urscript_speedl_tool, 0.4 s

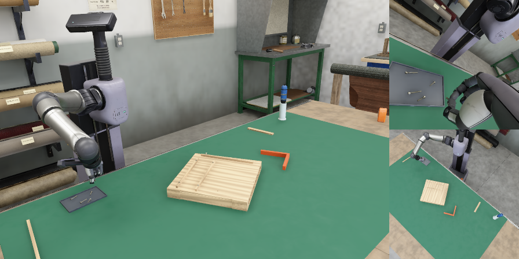R -392 566 960, -8 100 -2, -9 1 100, 0, tips 15 34 90, 16 45 91, 5 37 57, -9 35 51. Base. Camera 654, -2 37 93, 100 4 0

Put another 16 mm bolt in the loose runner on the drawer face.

speedl(in_tool([-0.037, -0.025, -0.003, -0.02, -0.07, 0.49]), a=5)
rq_move(255)
set_thumb([0.000, 0.000, 0.000])
set_index([0.000, 0.000, 0.000])
set_middle([0.000, 0.000, 0.000])
set_ring([0.000, 0.000, 0.000])
set_base([0.000, 0.000, 0.000])
